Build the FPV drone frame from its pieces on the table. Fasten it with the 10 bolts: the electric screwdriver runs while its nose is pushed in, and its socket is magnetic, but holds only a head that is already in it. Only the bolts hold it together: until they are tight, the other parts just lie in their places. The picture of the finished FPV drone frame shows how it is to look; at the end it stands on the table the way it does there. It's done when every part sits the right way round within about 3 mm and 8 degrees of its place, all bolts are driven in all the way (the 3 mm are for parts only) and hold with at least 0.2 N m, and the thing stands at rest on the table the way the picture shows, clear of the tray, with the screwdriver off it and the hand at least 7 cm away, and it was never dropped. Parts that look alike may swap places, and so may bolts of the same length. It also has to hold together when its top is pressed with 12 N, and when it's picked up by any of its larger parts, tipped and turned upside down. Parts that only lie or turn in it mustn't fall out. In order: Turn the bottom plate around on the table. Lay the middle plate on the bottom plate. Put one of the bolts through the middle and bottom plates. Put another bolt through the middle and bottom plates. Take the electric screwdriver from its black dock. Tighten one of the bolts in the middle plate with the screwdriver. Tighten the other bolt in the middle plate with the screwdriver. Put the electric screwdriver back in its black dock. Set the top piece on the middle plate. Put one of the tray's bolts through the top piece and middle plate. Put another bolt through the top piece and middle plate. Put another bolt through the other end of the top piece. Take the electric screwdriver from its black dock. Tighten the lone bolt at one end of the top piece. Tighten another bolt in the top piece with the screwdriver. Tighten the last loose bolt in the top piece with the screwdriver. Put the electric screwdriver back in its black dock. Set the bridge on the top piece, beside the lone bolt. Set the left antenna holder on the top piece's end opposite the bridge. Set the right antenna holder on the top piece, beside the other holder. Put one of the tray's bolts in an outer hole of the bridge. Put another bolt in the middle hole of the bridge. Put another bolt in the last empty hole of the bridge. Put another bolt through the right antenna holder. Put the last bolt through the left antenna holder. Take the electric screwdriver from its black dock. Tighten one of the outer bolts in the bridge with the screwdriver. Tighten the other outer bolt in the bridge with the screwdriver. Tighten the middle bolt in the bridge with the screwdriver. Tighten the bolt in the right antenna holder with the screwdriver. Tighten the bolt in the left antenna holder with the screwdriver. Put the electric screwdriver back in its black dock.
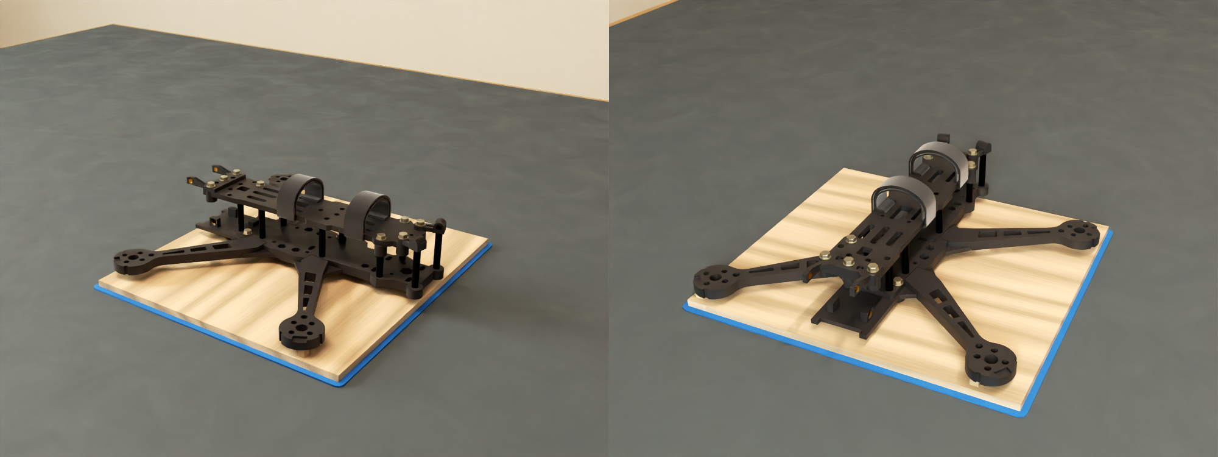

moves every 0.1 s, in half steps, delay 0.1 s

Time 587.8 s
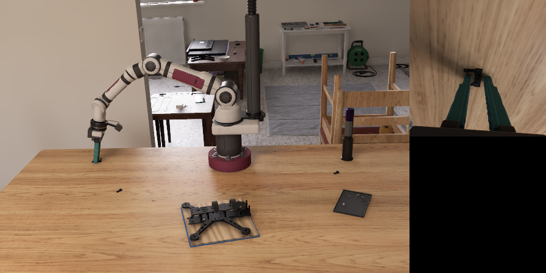C523 R371708694479598499504500400022

R500488500
R500482500
R500478500
R500480500
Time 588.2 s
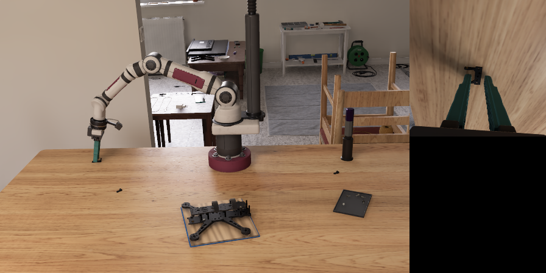C523 R371706694479598499504500400023

R500486500
R500494500
hold
hold
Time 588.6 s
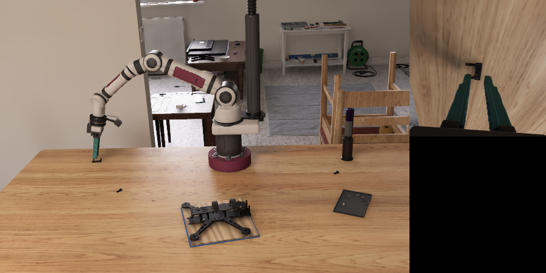C523 R371703694479598499504500400023

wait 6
R500496500
R500488500500502500500
R500482500498508499504
R501478503497518498500
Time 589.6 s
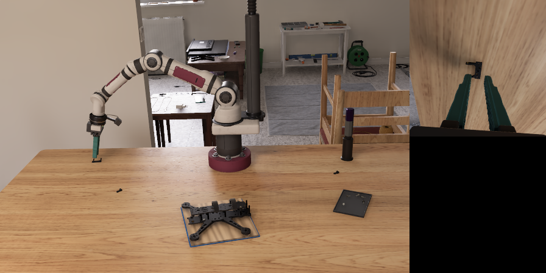C523 R371701694479598499503500400023

R499480504494534494500
R501484506491548492500
R501492506490560491505
R501498506491570489500
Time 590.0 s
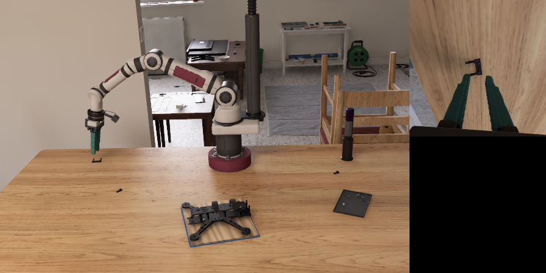C523 R371697695485599499469494405032

R501504506491574489503
R500506507492574490500
R499504509494574491504
R500504507495576489500
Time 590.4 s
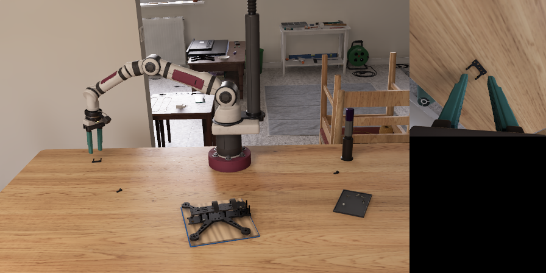C523 R371698696492600500424494436039

R500506507497574491504
R500510507498570492500
R501514506499558494500
R499516504499546497500
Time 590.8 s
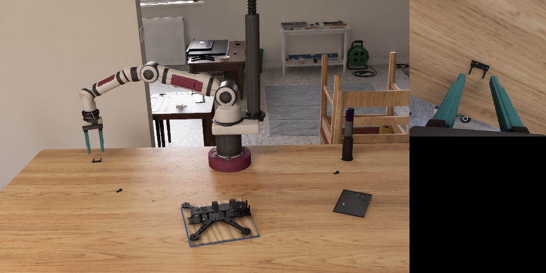C523 R371700698499600500402499481043

R501516503499530497500
R501514503501516498500
R500510500500506500504
hold
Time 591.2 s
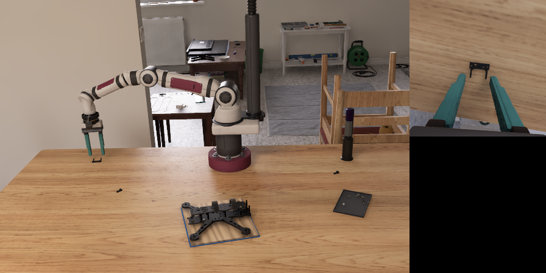C523 R371703698500600500400501496043

R500502500
hold
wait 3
R500500500500500500503
hold
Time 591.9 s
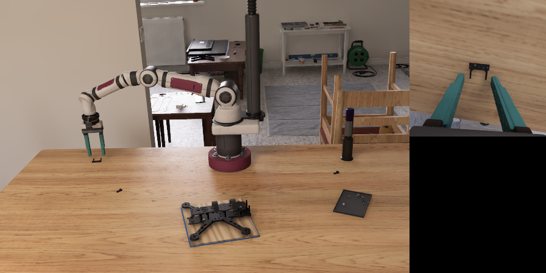C523 R371703698500600500400500496047

hold
R500500500500500500497
hold
hold
hold
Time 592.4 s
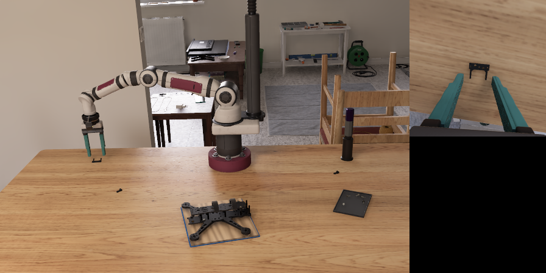C523 R371703698500600500400500496047

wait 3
R500500500500500500503
hold
hold
R500500500500500500496
R500506500
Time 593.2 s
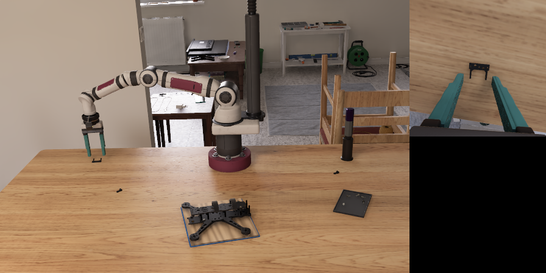C523 R371703698500600500400500496050

R499514502
R497520501
R497524501
R500522500
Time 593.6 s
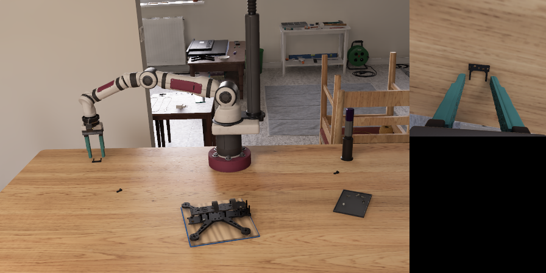C523 R371706698500600500400500496044

R500516500500502500460
R500506500500502500460
R500504500500500500490
R501504498501500498490
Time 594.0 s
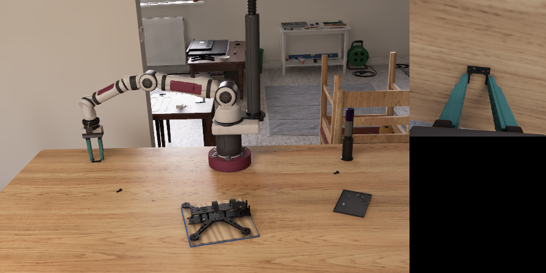C523 R371709698500600500400500497033

R501504498501500498490
hold
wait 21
R503500499
R503492499
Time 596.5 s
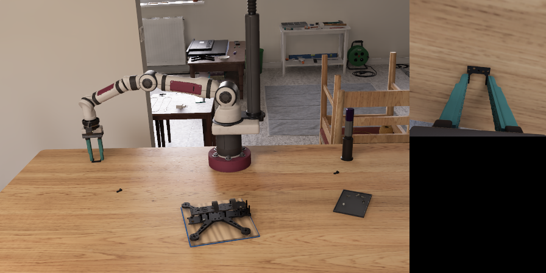C523 R371709698501600500400501497033

R501478496500498500500
R498464489
R499460473500494500500
R501460455499488497500
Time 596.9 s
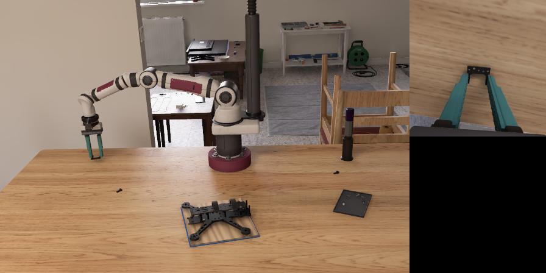C523 R371703697500600501400500496033

R504468433499482497500
R507480415499478497500
R509488405498476499500
R514494401498474499500
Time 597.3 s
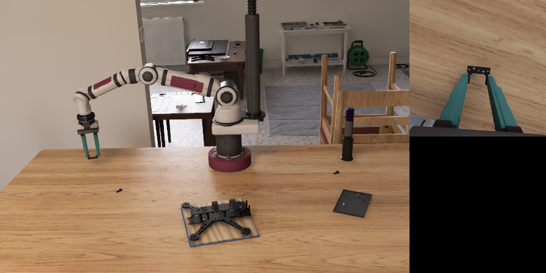C523 R372698681502600501402502482033

R520496400498472499500
R522496399499472497500
R527494400499474497500
R531496400498474499500
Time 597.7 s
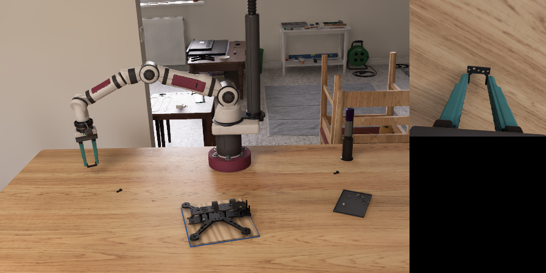C523 R376696657502600502408503460033

R536496401498472499500
R539496403498472499500
R542494405498472499500
R547496406498472499500
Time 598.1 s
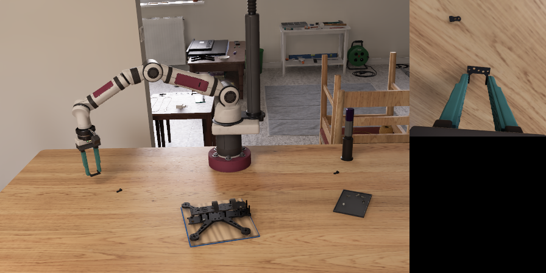C523 R384696637502600502418502442033

R550496408498472499500
R552496412498472499500
R555494414498472499500
R559494417499472497500
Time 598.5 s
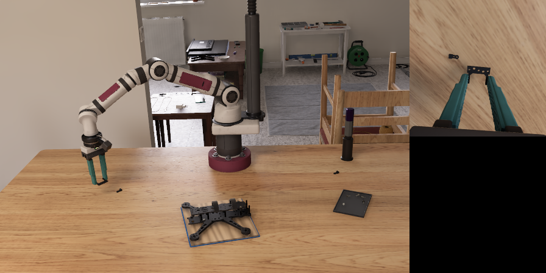C523 R394695620501600502430502428033

R562496419499472497500
R565496421498472499500
R570496424498472499500
R574496427498472499500
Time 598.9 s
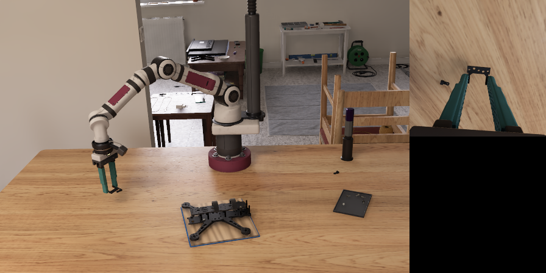C523 R409694600501600502449503414033

R579494430498472499500
R583494435498470499500
R584494441498470499500
R586496445498470499500
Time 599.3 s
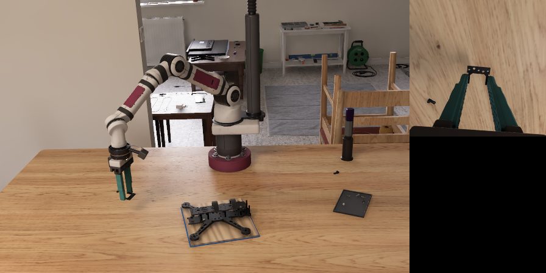C523 R426693586500600502469502405033

R588494448498470499500
R593494452498470499500
R592494456498472499500
R595496460498470499500
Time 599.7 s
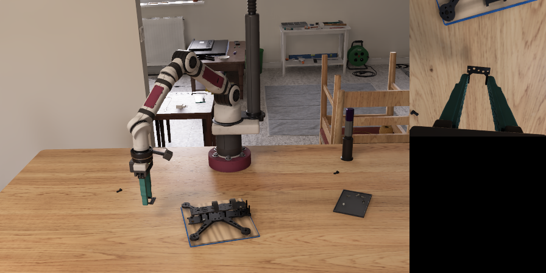C523 R445691576499600501490501401033

R594496465499470497500
R593496469499470497500
R584500475498474499500
R568508481498480499500
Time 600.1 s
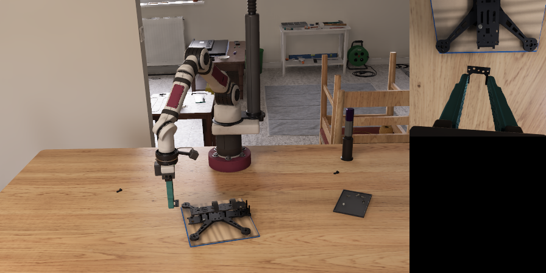C523 R463691569499600501509501400033

R548514486498486499500
R529520493499492497500
R514518497498496499500
R506514499
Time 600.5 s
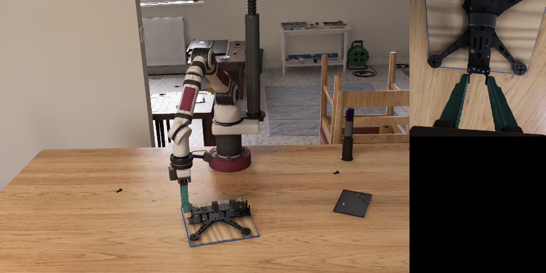C523 R472694567499600500519500402033

R500508500
hold
hold
hold
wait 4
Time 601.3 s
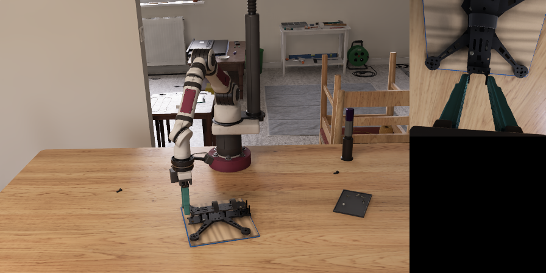C523 R472695567499600499519499402033

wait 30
R500502500
R502502501
R502502501501500498500
R502502501502500497500
R501504503
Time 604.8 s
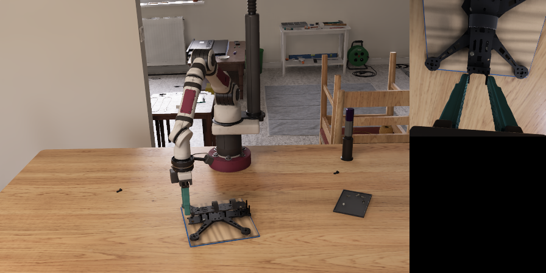C523 R472696567500600500519500402033

R500504500
R500504500
R500504500
hold
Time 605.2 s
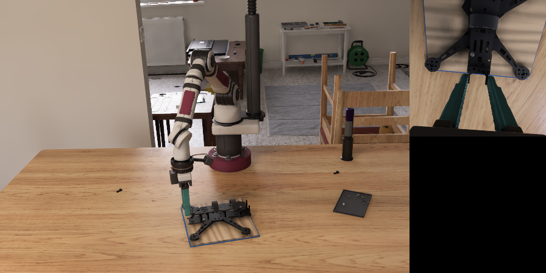C523 R472697567501600500519500402033

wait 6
R500500500500500500514
R500500500500500500510
hold
hold
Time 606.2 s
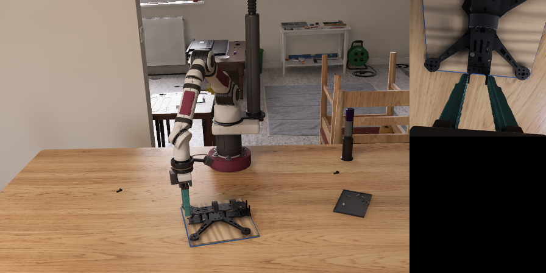C523 R472697567500600500519500402040

R500498500
R500494500
R500488500
R500482500
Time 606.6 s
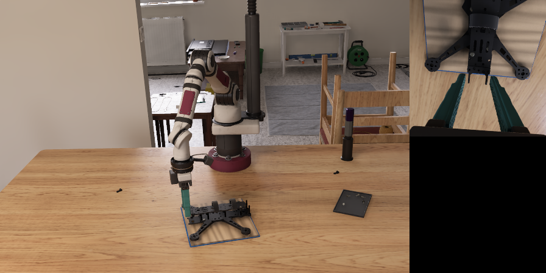C523 R472696567500600500519500402043

R500480500
R500484500
R500488500
hold
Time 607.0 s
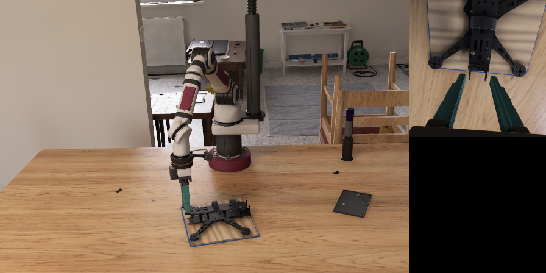C523 R472693567500600500519500402043

hold
hold
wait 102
R500496500
R500490500
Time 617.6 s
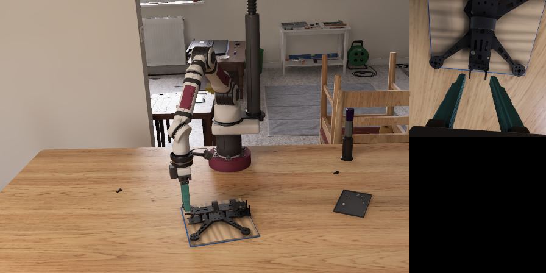C523 R472692567501600500519500402043

R493484503499498502503
R481482511502496501500
R467482521503494499496
R450486531501490498500
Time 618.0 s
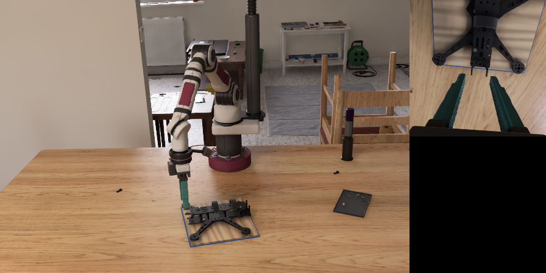C523 R470689569500600501521501402046

R435494543501486498490
R423504554503484499500
R416512559503484499497
R416514564502482501500
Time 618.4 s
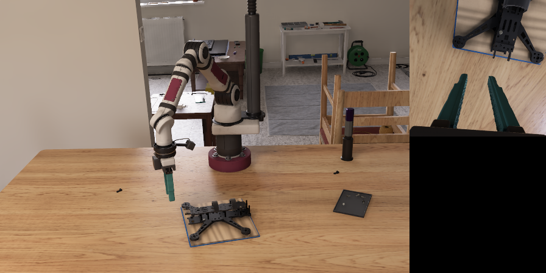C523 R455688579501600501531501405033

R417514565502482501497
R420512569502484501500
R423514571502484501497
R425514572502484501500
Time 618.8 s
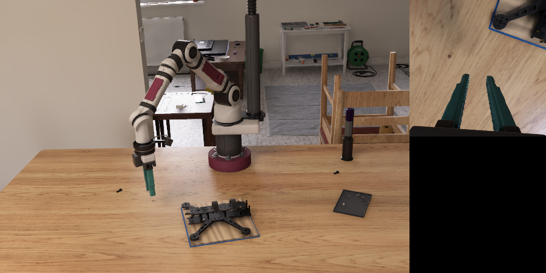C523 R438691593502600501542500409027

R427514576500484500497
R427514579500484500500
R431514581501482503496
R433512581501482503500
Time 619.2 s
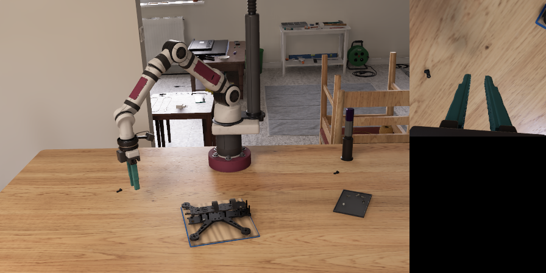C523 R425693607503600501551499414024

R440516578501484503500
R447522571501486503500
R459526557501488503497
R472530541501492503500
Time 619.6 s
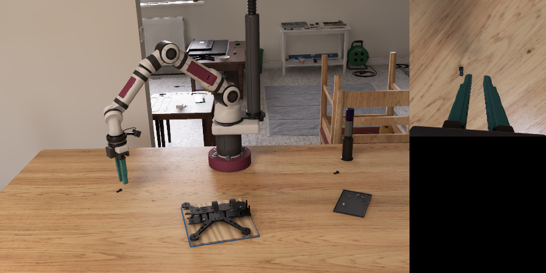C523 R413697623502600500561499421020

R483528525501496503500
R493522510
R498514503
R500508500
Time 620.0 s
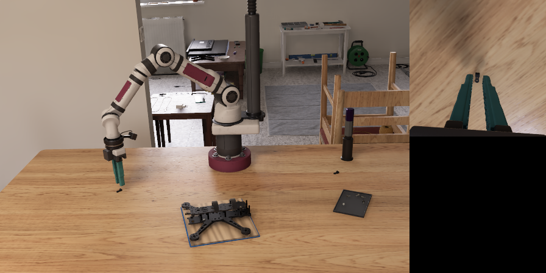C523 R409703629501600500564499423017

hold
hold
hold
hold
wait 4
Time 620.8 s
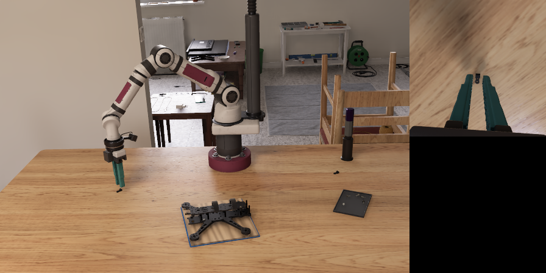C523 R409703629500600500564500423017

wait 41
R500504500500498500500
R500510500499496502500
R500518500
R500524500500496500500
R500524500
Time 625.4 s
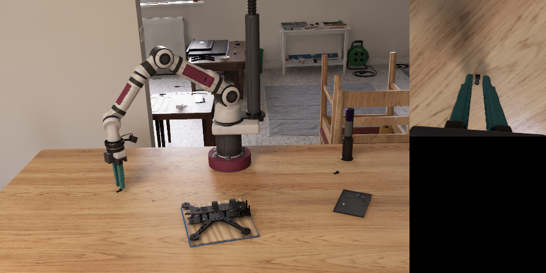C523 R409705629500600500565500424017

R500516500500498500483
R500508500
hold
hold
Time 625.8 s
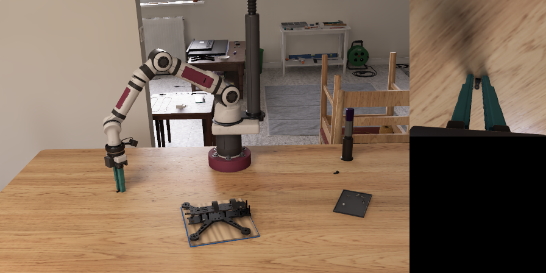C523 R409709629500600500567500425008

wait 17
R500498500
R500490500
R501472498
R502454497
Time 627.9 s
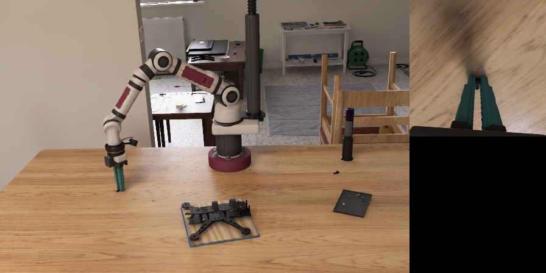C523 R409708629500600500567500426009

R509446490
R517444478501502498500
R530454460501504498500
R541468443501504498500
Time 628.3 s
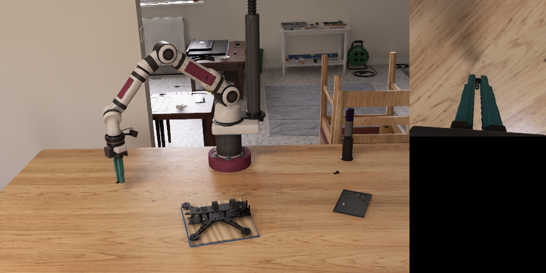C523 R411696626499600500566500425009

R551480431500504500500
R563490424498506499500
R570494424499506497500
R574494427499506497500
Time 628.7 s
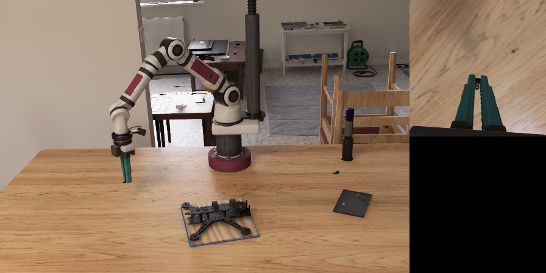C523 R423692611499600501563501422009

R579494430498506499500
R584494433498506499500
R587494438499506497500
R590496445499506497500
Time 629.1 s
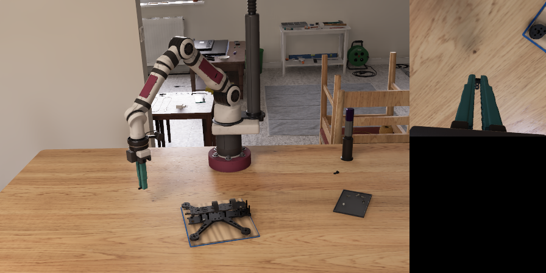C523 R439690596499600501560502420009

R594496450499506497500
R596494454499506497500
R598494458499506497500
R600494463498506499500
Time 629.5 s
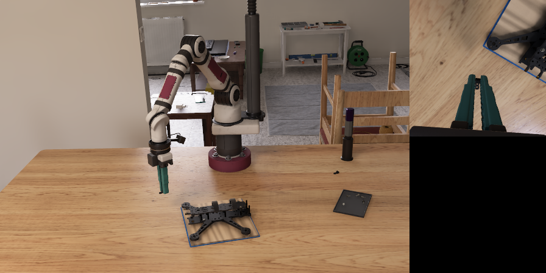C523 R459689586499600502556502417009

R602492470498506499500
R604494474499508497500
R604494481499508497500
R605494487499506497500
